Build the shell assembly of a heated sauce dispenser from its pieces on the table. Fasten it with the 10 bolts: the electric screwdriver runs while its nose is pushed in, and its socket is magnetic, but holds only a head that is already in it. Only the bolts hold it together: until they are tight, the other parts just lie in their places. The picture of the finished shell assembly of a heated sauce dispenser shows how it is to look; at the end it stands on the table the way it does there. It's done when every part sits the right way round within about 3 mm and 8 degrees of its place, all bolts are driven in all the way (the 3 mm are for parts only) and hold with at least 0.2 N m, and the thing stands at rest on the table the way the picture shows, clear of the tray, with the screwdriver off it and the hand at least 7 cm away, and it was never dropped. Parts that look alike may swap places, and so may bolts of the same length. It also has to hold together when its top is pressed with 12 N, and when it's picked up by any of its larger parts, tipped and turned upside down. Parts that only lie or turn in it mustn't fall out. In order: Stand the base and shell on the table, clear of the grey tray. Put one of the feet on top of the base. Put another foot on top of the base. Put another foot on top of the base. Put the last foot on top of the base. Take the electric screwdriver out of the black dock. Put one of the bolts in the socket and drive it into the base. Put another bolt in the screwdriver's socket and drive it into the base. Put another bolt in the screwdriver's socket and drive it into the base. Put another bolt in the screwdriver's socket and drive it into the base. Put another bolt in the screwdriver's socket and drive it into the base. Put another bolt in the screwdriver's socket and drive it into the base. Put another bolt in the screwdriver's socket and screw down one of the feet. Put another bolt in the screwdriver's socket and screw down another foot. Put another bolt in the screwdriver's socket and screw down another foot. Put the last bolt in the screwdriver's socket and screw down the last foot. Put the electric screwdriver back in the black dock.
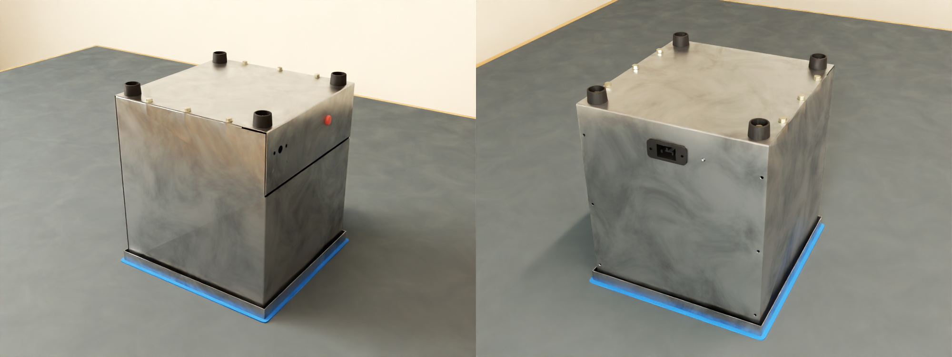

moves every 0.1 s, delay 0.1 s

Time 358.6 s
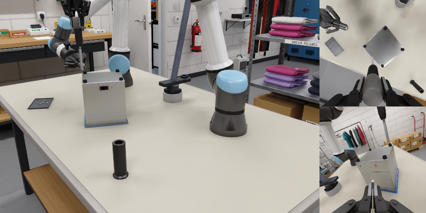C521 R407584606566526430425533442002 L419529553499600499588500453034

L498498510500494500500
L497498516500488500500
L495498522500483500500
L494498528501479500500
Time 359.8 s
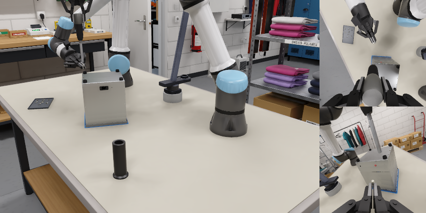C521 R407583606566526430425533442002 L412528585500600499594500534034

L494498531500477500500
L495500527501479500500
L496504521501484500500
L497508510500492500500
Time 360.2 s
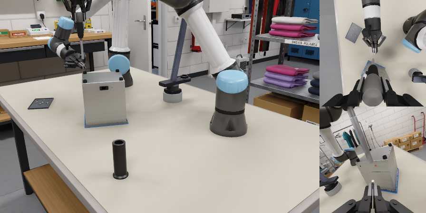C521 R407583606566526430425533442002 L410527598501600499577501564034

L499508503
L500504499
hold
L500499500
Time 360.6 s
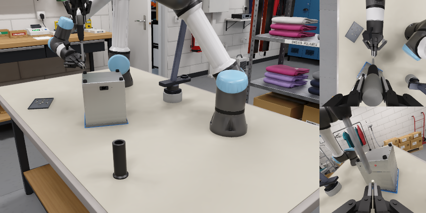C521 R407584606566526429425533442002 L409531601501600498572500570034

hold
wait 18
L499501503
L497503506
L498504506
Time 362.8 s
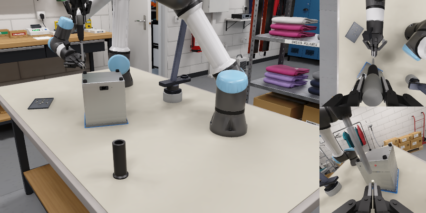C521 R407583606566526430425533442002 L409531602501600499572501570034

L499505503
L499504502
L500503501
L500502500
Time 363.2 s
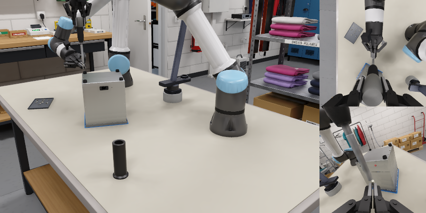C521 R407584606566526430425533442002 L408533603501600499572501570034

L500501499
R500499500 L500501500
L500501500
L499501500
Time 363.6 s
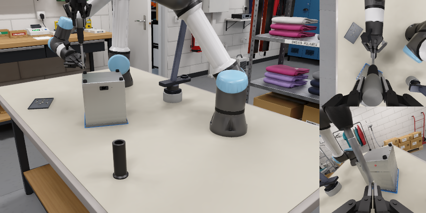C521 R407583606566526430425533442002 L408534603501600499572501570034

L499501499
L499501499
L499501499
L498501499
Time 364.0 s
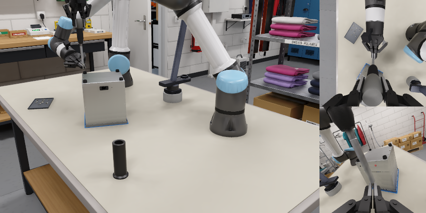C521 R407583606566526430425533442002 L408534603501600498572501569034

hold
L498500499
R500499500499500501500
R500500500495500505500 L499501499
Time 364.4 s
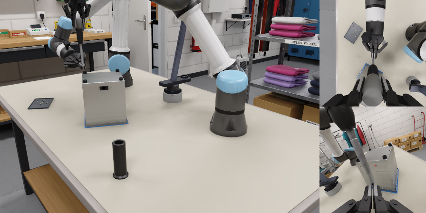C521 R407583606566526430425533442002 L407534603501600499572500569034

R500500499492500509500
R499500499491500512500
R499499499490500513500
R499499499490500512500 L500500501
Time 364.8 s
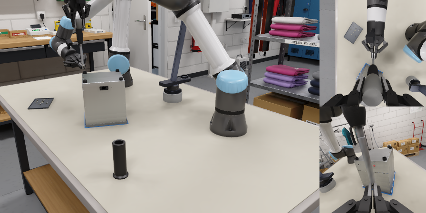C521 R407584605563527427422517440002 L407535602502600499572499570034

R499499499491500510500 L500500501500501501500
R499500500495500506500 L500500501500506501500
L500500501500511501500
L500500501500514501500
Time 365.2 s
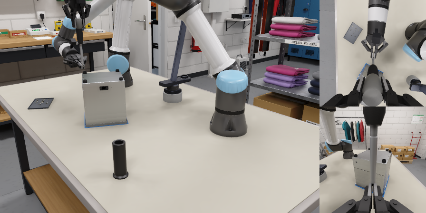C521 R407584605558527424421499439002 L407535603501600499574500567034

L500500500500514501500
L499500500500514501500
L499500500500512500500
L499500500500507500500
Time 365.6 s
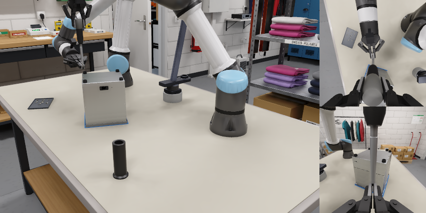C521 R406584605558528424421499439002 L407535603501600498587500549034

hold
R500499500
hold
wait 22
R500500500500500500514
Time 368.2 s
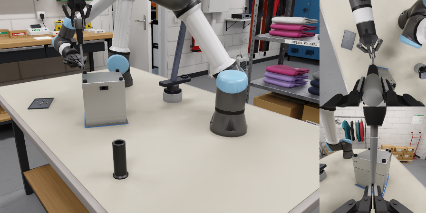C521 R407584605558528424421499439002 L407535603501600498590500544034

R500500500500500500503
hold
hold
L500497500
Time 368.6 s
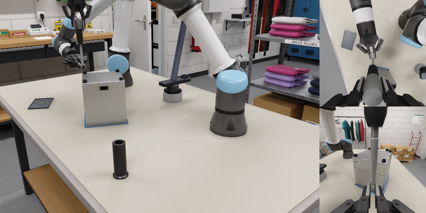C521 R407584605558528424421499439008 L407535603501600498590500544034

L500493500
R499499501 L503490498
R496498505 L512489491
R492498509500499501500 L522491482
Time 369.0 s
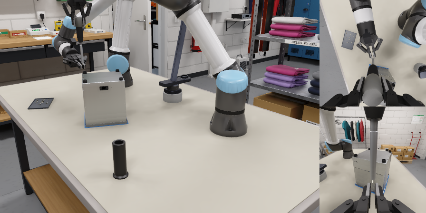C521 R406583605558528424421499439008 L408532602501600498590500544034

R485500511500495505500 L531494475
R479504510500490510500 L536498472
R476512503500484516500 L538498471
R475518496500480521500 L539497470500500500500
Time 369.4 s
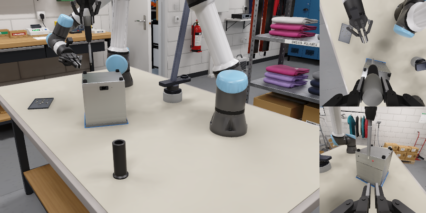C521 R399584610562534430428490431008 L422531591501600499590500544034

R473521493501478524500 L539498470
R472521493501477525500 L538499470
R472521493501477525500 L538499469
R473522493501477526500 L538498469
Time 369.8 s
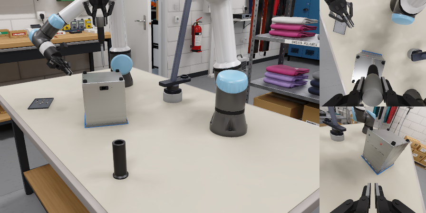C521 R387594607567557452462471412008 L439531578500600499590500544034

R472523493501477526500 L538498469
R471522493501478525500 L536499471
R470522493501478525500 L530501475
R470522493501478526500 L523504481
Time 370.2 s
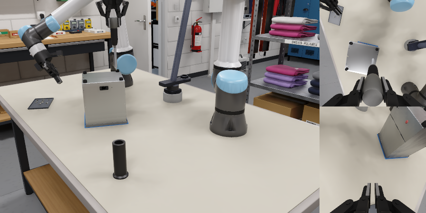C521 R375603605554580474505466406008 L455531565500600499590500544034

R469523492502478527500 L512507491
R469523492502478527500 L504508498
R468524492502479527500
R468522491502480527500
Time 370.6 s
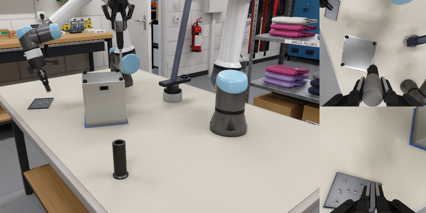C521 R361613602527596490547478414008 L460534561501600499590500544034

R472519492503482525500
R477515494502485520500
R484510496501490514500
R492506498501494509500
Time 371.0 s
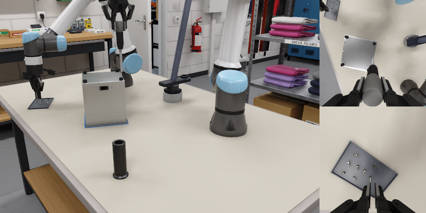C521 R349621599497600496570499429008 L459534561501600499590500544034

R497503499500497505500
hold
R500500500
hold
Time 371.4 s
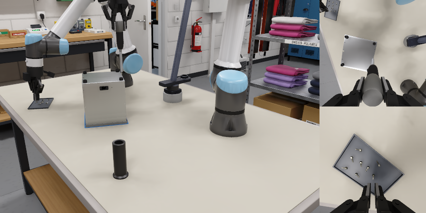C521 R348622598492600496573503431008 L459534561501600499590500544034

hold
hold
hold
hold
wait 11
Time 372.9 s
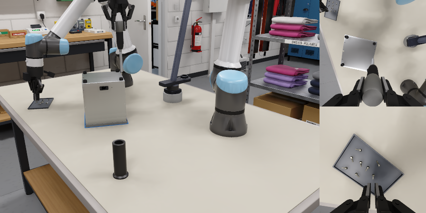C521 R348622598492600496573503431008 L459534561501600499590500544034

hold
hold
hold
hold
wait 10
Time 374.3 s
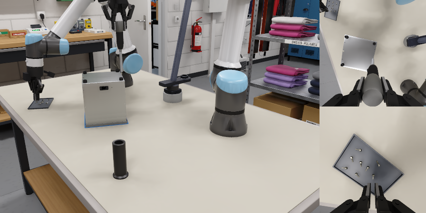C521 R348622598492600496573503431008 L459534561501600499590500544034

hold
hold
hold
hold
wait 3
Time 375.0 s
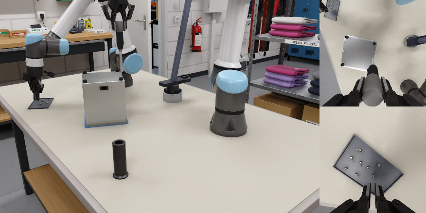C521 R348622598492600496573503431008 L459534561501600499590500544034

hold
hold
hold
hold
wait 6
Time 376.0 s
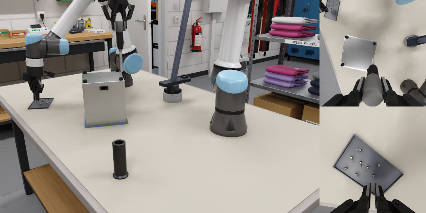C521 R348622598492600496573503431008 L459534561501600499590500544034

hold
hold
hold
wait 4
R500501500500501500500 L499500501
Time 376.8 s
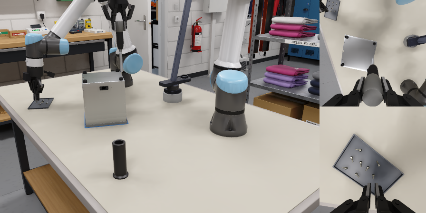C521 R348622598492600496573503431008 L459534561501600499590500544034

R500502500500502500500 L497501502
R500505500500503500500 L497502502
R500508500500504500500 L499502502
R500509500500504500500 L500502501
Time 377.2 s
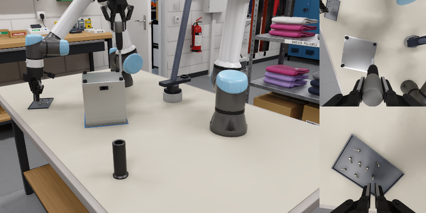C521 R348624598491600496570503429008 L458535562501600499590500544034

R500508500500503500500
R500506500 L500500499
R500504500
R500503500
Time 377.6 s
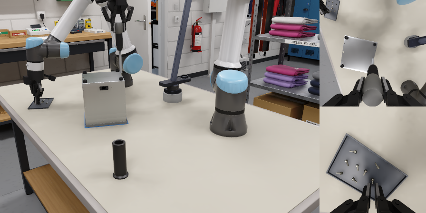C521 R348627598491600496568503426008 L459536562501600499590500544034

R500502500 L499500500
R500502500
R500502500
R500502500
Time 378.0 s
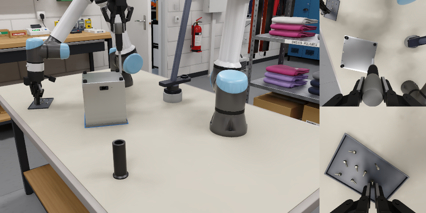C521 R348628598491600496568503426008 L458536562501600499590500544034

R500502500
R500502500 L500500500
L500501500
R500502500500500500503 L500501500
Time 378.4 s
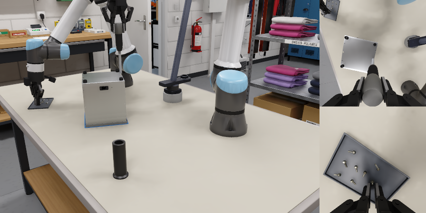C521 R348628598491600496568503426008 L458536562501600499590500544034

R500502500500500500503
R500502500500500500496
hold
hold
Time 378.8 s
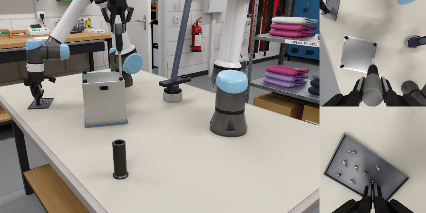C521 R348628598492600496568503426002 L458536562501600499590500544034

hold
R500501500500500500497
hold
hold
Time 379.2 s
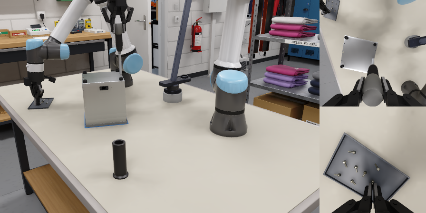C521 R348628598492600496568503426002 L458536562501600499590500544034

hold
hold
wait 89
R500497500 L501500501
R500492500 L501501501
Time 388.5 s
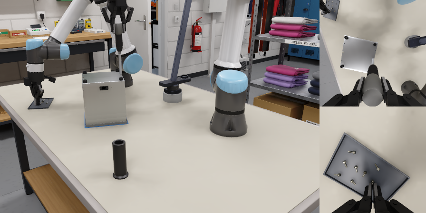C521 R348628598492600496568503426002 L458536562501600499590500544034

R504482500500503498500 L501501500
R509473501500506494500
R518471503499511487500
R527476504499517480500 L500500500
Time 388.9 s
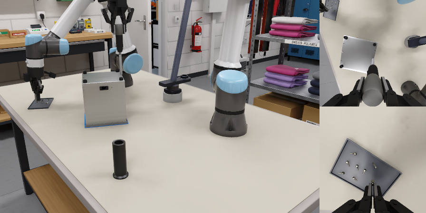C521 R350621598495600497564501424002 L459537562501600499590500544034

R531480505499521476500
R532481505499522476500
R532481505499522475500
R531482504500522475500
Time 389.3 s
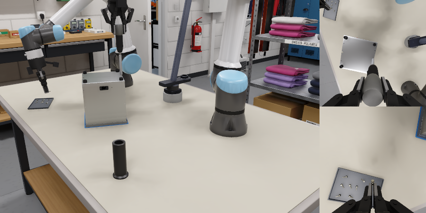C521 R363612600524597492537483409002 L459537562501600499590500544034

R530482504501522475500 L500500500
R530482504501522475500
R529482504501522476500 L500501500
R528482503502522476500 L500504500
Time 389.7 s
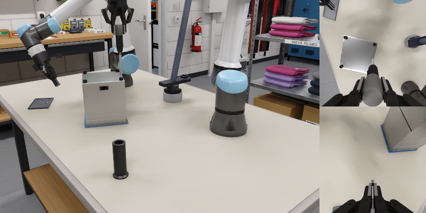C521 R376604602552583479498477403002 L459537562501600499590500544034

R528482503503522475500 L500506500
R529482504503522475500 L500506500
R529483504503521475500 L500505500
R527483503503521475500
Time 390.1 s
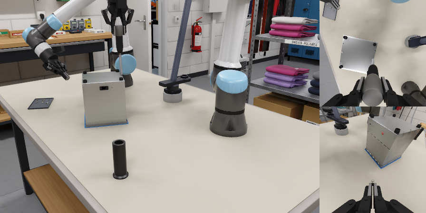C521 R389596604567563462460488409002 L459538562501600499590500544034

R526483503504521475500
R527482504504521475500
R524484503504519477500 L500505500
R521487503503516480500
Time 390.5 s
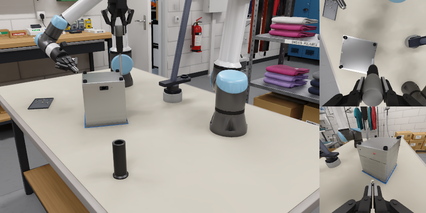C521 R400588605571540442433512427002 L459538562501600499590500544034

R516490502502512484500
R510494501502507490500
R505497501501503495500
R502499500500501498500
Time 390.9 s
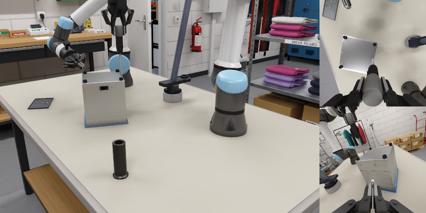C521 R407584606566527430425532441002 L459539562501600499590500544034

R500500500
hold
hold
L500504501
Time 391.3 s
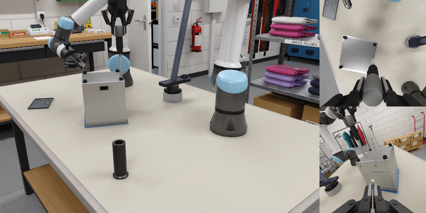C521 R408583606566526430425533442002 L459539562501600499590500544034

hold
L500504500
hold
L500504500
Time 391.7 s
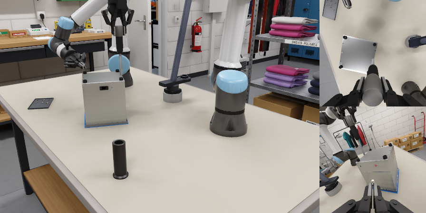C521 R408583606566526430425533442002 L459539562501600499590500544034

hold
hold
L500505500
hold
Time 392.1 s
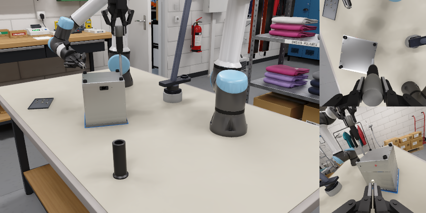C521 R408584606566526430425533442002 L459539562501600499590500544034

hold
hold
hold
hold
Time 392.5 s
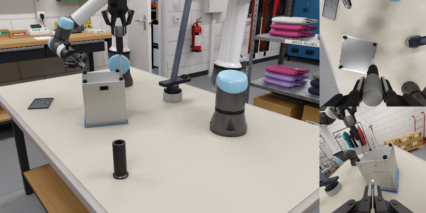C521 R408584606566526430425533442002 L459539562501600499590500544034

hold
hold
hold
hold
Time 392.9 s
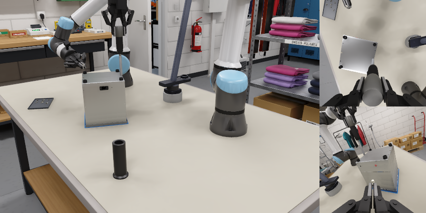C521 R408584606566526430425533442002 L459539562501600499590500544034

hold
L500505500
hold
hold
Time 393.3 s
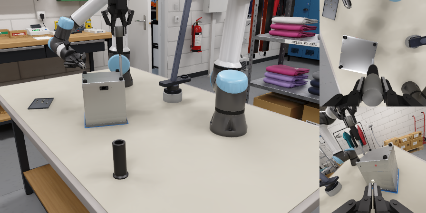C521 R408584606566526430425533442002 L459539562501600499590500544034

hold
hold
hold
hold
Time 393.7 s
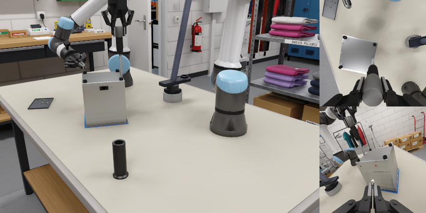C521 R408584606566526430425533442002 L459539562501600499590500544034

hold
hold
hold
hold
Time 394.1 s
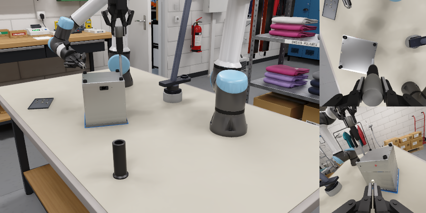C521 R408584606566526430425533442002 L459539562501600499590500545034

hold
L500505500
hold
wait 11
L500502500
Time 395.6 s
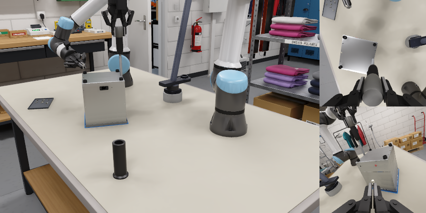C521 R408584606566526430425533442002 L459540562501600499590500544034

L500499500
L500495500
L500491499
L500483499
